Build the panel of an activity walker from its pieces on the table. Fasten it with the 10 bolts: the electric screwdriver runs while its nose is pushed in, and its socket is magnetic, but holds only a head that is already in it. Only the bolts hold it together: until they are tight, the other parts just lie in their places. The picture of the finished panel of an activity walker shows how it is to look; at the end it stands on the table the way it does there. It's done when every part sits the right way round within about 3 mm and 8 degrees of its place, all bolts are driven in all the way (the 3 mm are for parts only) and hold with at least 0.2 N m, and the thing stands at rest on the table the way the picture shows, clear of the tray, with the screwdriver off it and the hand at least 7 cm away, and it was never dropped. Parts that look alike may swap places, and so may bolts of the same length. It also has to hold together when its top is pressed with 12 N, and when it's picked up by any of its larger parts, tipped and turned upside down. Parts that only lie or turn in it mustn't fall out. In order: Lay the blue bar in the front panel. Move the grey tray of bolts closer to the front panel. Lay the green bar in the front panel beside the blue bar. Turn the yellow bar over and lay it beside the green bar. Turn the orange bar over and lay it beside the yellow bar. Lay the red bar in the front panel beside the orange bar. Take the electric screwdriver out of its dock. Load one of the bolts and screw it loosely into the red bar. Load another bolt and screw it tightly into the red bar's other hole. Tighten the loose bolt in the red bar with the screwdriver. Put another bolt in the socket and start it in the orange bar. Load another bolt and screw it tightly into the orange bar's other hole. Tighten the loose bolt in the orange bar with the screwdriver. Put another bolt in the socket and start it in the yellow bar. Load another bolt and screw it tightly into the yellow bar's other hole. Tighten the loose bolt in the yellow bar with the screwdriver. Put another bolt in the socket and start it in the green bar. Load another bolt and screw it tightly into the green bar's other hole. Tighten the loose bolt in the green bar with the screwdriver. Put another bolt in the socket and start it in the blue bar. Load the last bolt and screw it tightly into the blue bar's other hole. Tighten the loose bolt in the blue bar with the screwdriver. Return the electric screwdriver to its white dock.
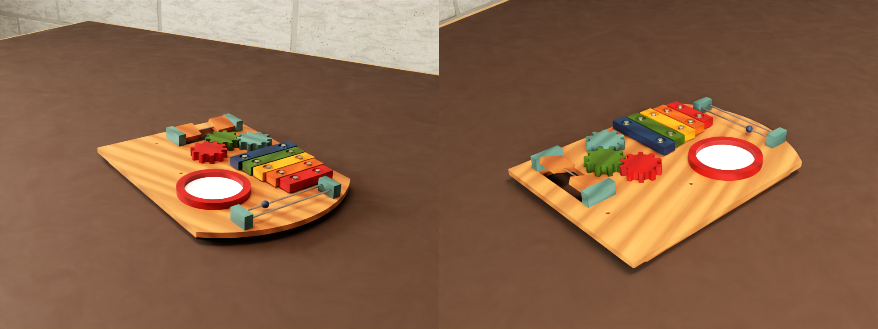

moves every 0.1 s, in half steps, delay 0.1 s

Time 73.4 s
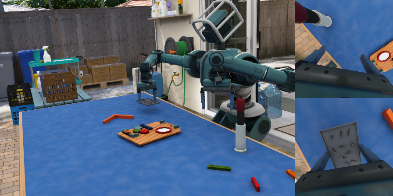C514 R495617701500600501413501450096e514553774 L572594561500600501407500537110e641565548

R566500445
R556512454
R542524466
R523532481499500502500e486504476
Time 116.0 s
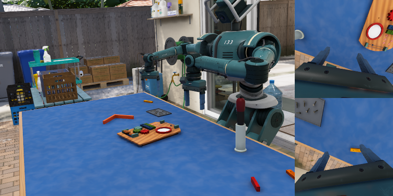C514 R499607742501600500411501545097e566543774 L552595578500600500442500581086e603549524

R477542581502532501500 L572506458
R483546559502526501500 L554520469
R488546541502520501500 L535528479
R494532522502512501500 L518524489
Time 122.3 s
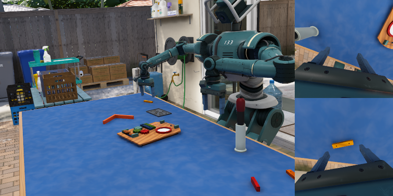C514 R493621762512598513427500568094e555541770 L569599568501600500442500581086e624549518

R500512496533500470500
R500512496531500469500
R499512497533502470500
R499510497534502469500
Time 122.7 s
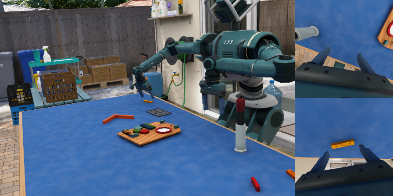C514 R493623761530590532427500569094e543540763 L569599568501600500442500581086e624548518

R499512497531500469500
R499516497530500471500
R499522497520500481500
R499524497509500492500
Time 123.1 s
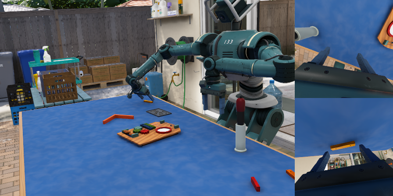C514 R493626760548572550428500569094e528544749 L569599568501600500442500581086e624548518

R502516501
R500508500
R500502500
hold
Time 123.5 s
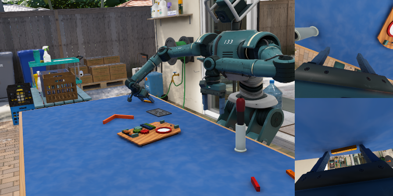C514 R493629760549570551428500569094e525547745 L569599568501600500442500581086e624548518

hold
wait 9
R500500500500500500472
hold
hold
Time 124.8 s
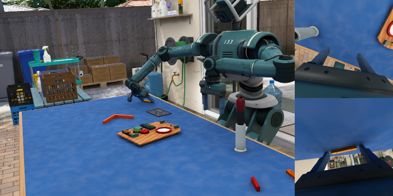C514 R493629760549571551428500569090e525547745 L569599568501600500442500581086e624548518

hold
hold
hold
R500498500
R498488495496504502500
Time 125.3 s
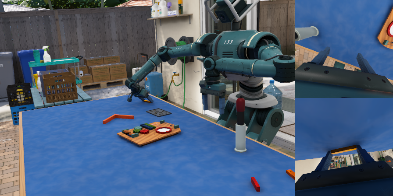C514 R493629760549571551428500569076e525547745 L569599568501600500442500581086e624548518

R496474486493512505500
R493470471488526514500
R487474454482540524500
R483476444478550531500
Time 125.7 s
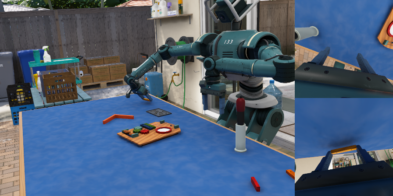C514 R492625756549577540437499578076e527544747 L569599568501600500442500581086e624548518

R478476442478554536500
R475476440483558539500
R473476439488560541500
R471480438490562545500
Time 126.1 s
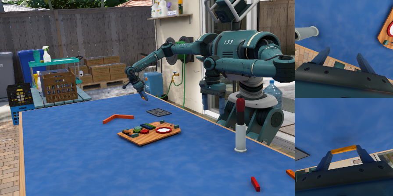C514 R487620744537592511472499596076e533541754 L569599568501600500442500581086e624548518

R472484440494562547500
R471488442500562548500
R471492447506562547500
R471500449511562545500
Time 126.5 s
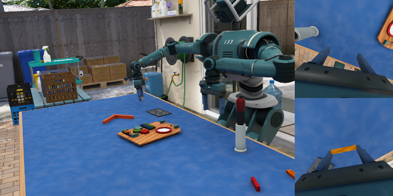C514 R481617731505600500517499599076e542539762 L569599568501600500442500581086e624548518

R472506452516564544500
R474514453523564541500
R473518455527562538500e443498454
R476522457529560535500
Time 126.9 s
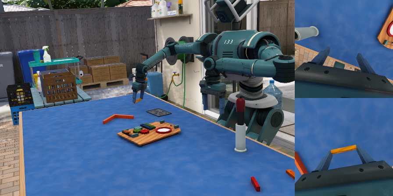C514 R475618721478596517558499581076e541540761 L569599568501600500442500581086e624548518

R480522459530558533500
R483524461533556528500e418520401
R485522462536556522500
R488520468532548516500
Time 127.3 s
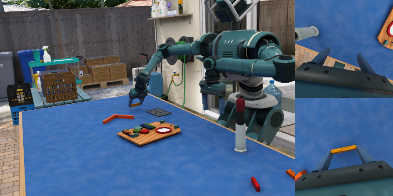C514 R471623712471583548586500552076e525542745 L569599569501600500442500581086e624548518

R495522472527540513500
R498524483518526508500
R498522492508510502514
R498514499500502500508
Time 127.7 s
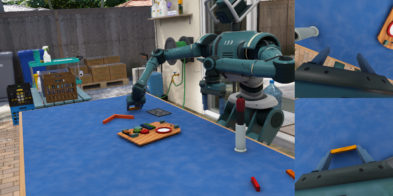C514 R470628707479570568596500529076e515548725 L569599568501600500442500581086e624549518

hold
hold
hold
R500500500
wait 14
R500500500498500499505
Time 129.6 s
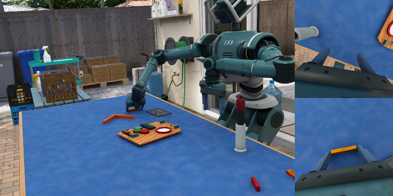C514 R470629707480571567596500529084e515550724 L569599568501600500442500581086e624549518

R500500500484500496500
R499500502468500491500
R500498504457500487500
R500500504453500485500
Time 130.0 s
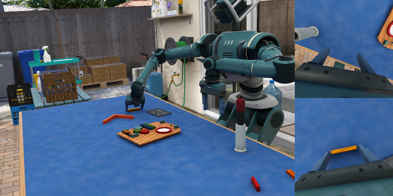C514 R470629708483581556596500529089e517548728 L569599568501600500442500581086e624549518

R501498503451500486500
R500498500451500486503
R499498502449500485500e531492547
R499500502451500486500
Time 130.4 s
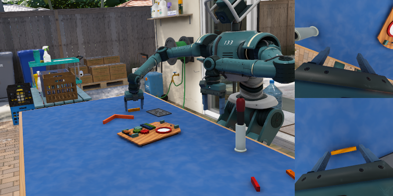C514 R470629708493597525596500529092e523546741 L569599568501600500442500581086e624549518

R499498502451500486500
R500500500451500486500
R497498501449500485500
R500500500451500486505
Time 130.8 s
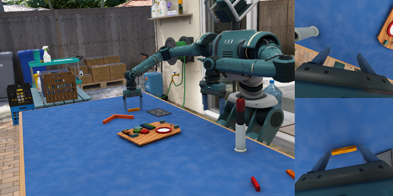C514 R470628708504599489596500528092e528546748 L569599568501600500442500581086e624548518

R500500500451500486500
R500502500451500486500
R500502500449500485497
R500500500451500486500
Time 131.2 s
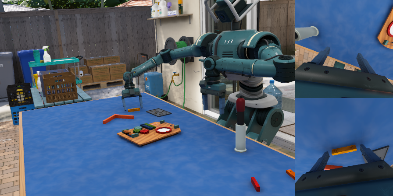C514 R469628709514589456596499528097e530551749 L569599568501600500442500581086e624548518

R500502500458500490500
R500506500467500493500
R501506498481500496500
hold
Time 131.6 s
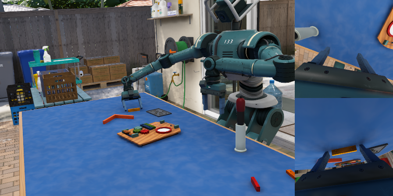C514 R469629709520572433596500528094e527559744 L569599568501600500442500581086e624548518

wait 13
R500500500500500500472
hold
hold
hold
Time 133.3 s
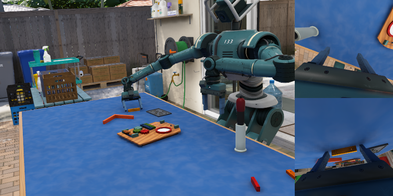C514 R469629709520571432596500529094e527560743 L569599568501600500442500581086e624548518

hold
hold
hold
hold
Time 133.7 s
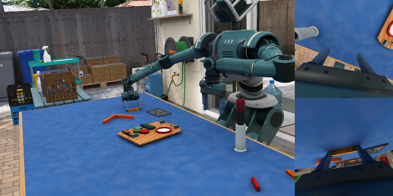C514 R469629709520571432596500529077e527560743 L569599568501600500442500581086e624548518

R500496500501498498500
R501478498508488502500
R504456498518478505500
R507438495526468510500
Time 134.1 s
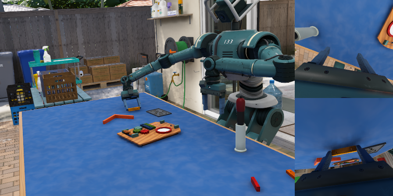C514 R470626708523574436594500534076e527559743 L569599568501600500442500581086e624548518

R512436486531460515500
R518448464532454520500
R525466443533450523500
R533484422532450525500
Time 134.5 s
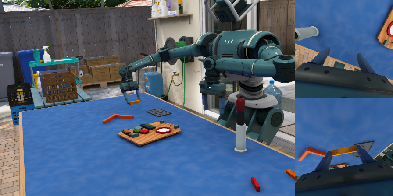C514 R473615703528588462580501560076e527548746 L569599568501600500442500581086e624548518

R533496409528452527500e483478481
R533502401524452530500
R530500402522452533500
R529500404520452534500
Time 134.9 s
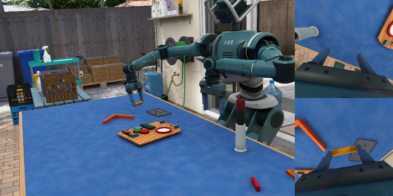C514 R480614685516598489555500584076e524544743 L569599568501600500442500581086e624549518

R529500404516452537500
R527500405512452536500
R526500402509452537500
R525498399505452540500
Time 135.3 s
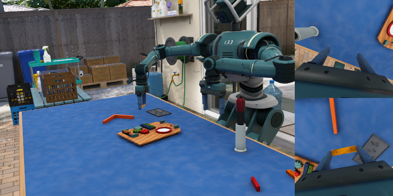C514 R486614665491600501522501598076e518543733 L569599568501600500442500581086e624548518

R525498399502452540500e477496439
R524498396498452540500
R525498395496452539500
R529502392492452539500
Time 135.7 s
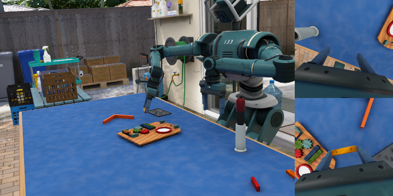C514 R491614644464593494487501599076e513542721 L569599568501600500442500581086e624548518

R530504395490452538500e491514439
R527512405486454536500
R520520420484458532500
R515534442485466526500
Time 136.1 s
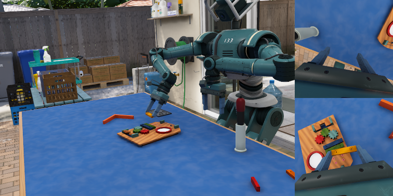C514 R497615623446579472455501589076e511545708 L569599568501600500442500581086e624547518

R509534464487476518500
R503522486493486508500
hold
R497500501500500500500
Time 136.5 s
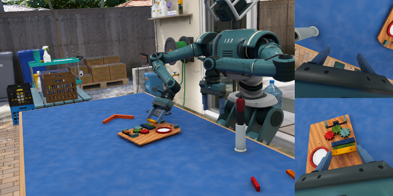C514 R499620616443571458441501581076e512553706 L569599568501600500442500581086e624547518

hold
hold
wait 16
R504508500503498499500
R507518499505498496500
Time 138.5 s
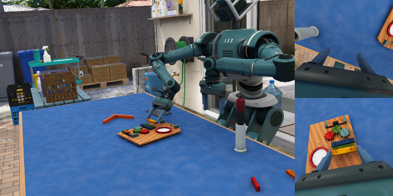C514 R499620616443571458442501581076e512552706 L569599568501600500442500581086e624547518

R507520499505498496500
R503516499
R499514502
R497514501
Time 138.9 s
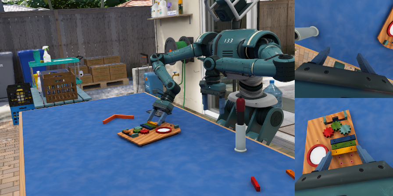C514 R500624616445573460441500581076e512554705 L569599568501600500442500581086e624547518

hold
hold
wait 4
R498500499
hold
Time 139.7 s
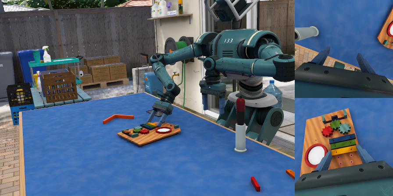C514 R499626616445573460441500581076e513555705 L569599568501600500442500581086e624547518

hold
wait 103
R498502499500500500514
R498500499500500500505
R500498500 L500498500
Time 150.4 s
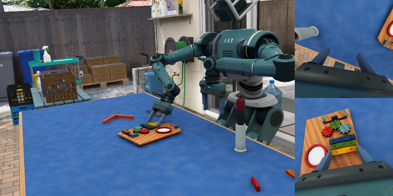C514 R499626616445573459441500581076e513555705 L569599568501600500442500581086e624547518

R500488500 L500482500
R499476497 L499460502
R499464497 L499436502
R501456498e495470502 L499424502
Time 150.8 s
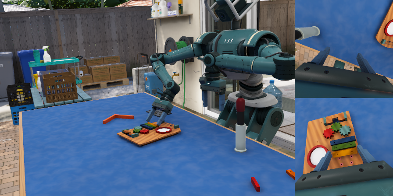C514 R499622616445573460441500581081e512554705 L569594569501600500442500581086e623546518

R498448499 L498418499
R500446500 L499420497
R500454500 L501430498500500500500
R500464500 L500444500
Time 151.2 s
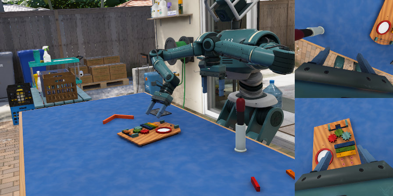C514 R499612616445573459441500581081e511547706 L569577568500600500442500581086e621540518

R500480500 L500468500
L500488500
hold
hold
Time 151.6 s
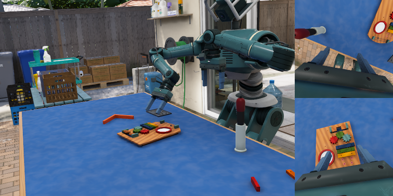C514 R499608616445573460441500581081e511545707 L569571568501600500442500581086e620537518

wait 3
B500502500
B500505500
B500508500
B500512500
B500516500
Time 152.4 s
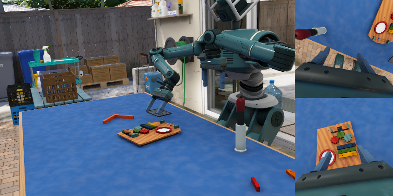C514 R500608614445573460441500581081e512545705 L570571567501600500442500581086e620537517

B500520500
B500523500
B500526500
B500528500
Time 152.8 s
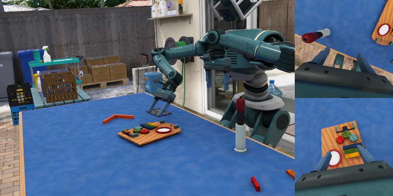C514 R503608607445573460441500581081e515545698 L573571560501600500442500581086e624537510

B500531500
B500533500
B500536500
B500537500
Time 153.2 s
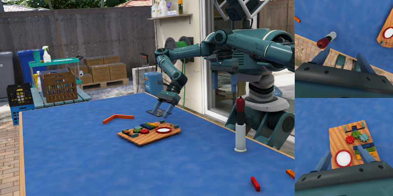C514 R508608595445573460441500581081e520545686 L578571548501600500442500581086e629537498

B500538500
B500539500
B500541500
B499541500
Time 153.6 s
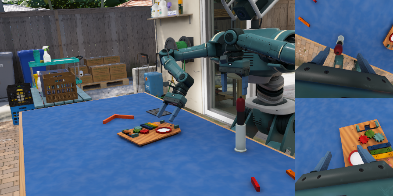C514 R514608581445573460441500581081e526545672 L584571534501600500442500581086e635537483

B499541500
B500541500
B500540500
B500538500
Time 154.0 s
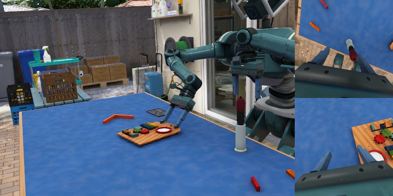C514 R521608565445573460441500581081e533545656 L591571518501600500442500581086e642537468

B500537500
B500535500
B500533500
B500531500
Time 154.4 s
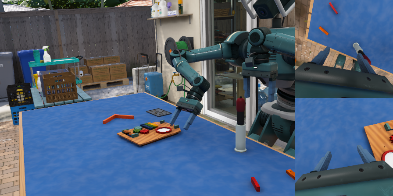C514 R527608551445573460441500581081e539545642 L597571504501600500442500581086e648537454

B500529500
B500526500
B500522500
B500518500
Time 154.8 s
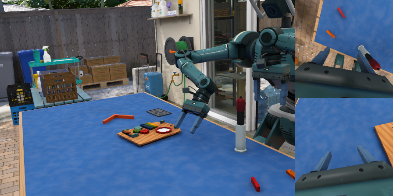C514 R532608540445573460441500581081e544545631 L602571492501600500442500581086e653537442

B500515500
B500512500
B500509500
hold
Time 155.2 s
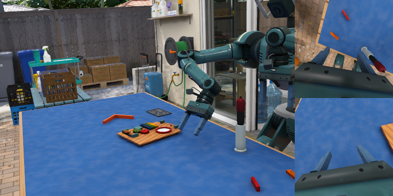C514 R535608533445573460441500581081e547545624 L605571486501600500442500581086e656537435

hold
hold
hold
hold
